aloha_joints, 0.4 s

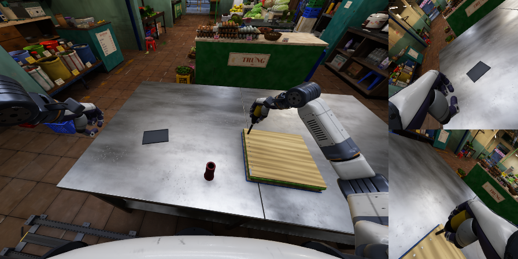R joints 40 48 -24 102 56 -79 13, 595 -298 172, 1 7 -100, 97 26 3, 27, tips 16 24 124, 24 65 125, 6 67 125, -10 43 56, -22 42 51. L joints 81 89 -65 135 74 -76 48, 427 332 268, 0 0 -100, -100 0 0, 3, tips 17 -34 106, 18 -60 107, 7 -44 75, -10 -40 66, -22 -40 59. Torso joints 652. Base. Head 0 48. Camera 128 0 602, 67 0 -74, 0 -100 0
[1.405, 1.545, -1.129, 2.357, 1.293, -1.324, 0.838, 0.03, 0.017, -0.034, 0.106, 0.018, -0.060, 0.107, 0.007, -0.044, 0.075, -0.010, -0.040, 0.066, -0.022, -0.040, 0.059, 0.696, 0.837, -0.411, 1.779, 0.973, -1.379, 0.233, 0.28, 0.016, 0.024, 0.124, 0.024, 0.065, 0.125, 0.006, 0.067, 0.125, -0.010, 0.043, 0.056, -0.022, 0.042, 0.051, 0.652, 0.000, 0.000, 0.000, 0.001, 0.837]

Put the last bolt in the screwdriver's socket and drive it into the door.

[1.405, 1.541, -1.129, 2.354, 1.292, -1.326, 0.838, 0.03, 0.017, -0.034, 0.106, 0.018, -0.060, 0.107, 0.007, -0.044, 0.074, -0.010, -0.040, 0.066, -0.022, -0.040, 0.059, 0.684, 0.836, -0.413, 1.776, 0.968, -1.368, 0.230, 0.12, 0.017, 0.053, 0.114, 0.023, 0.055, 0.122, 0.005, 0.053, 0.120, -0.010, 0.044, 0.056, -0.021, 0.041, 0.052, 0.651, 0.000, 0.000, 0.000, 0.000, 0.837]
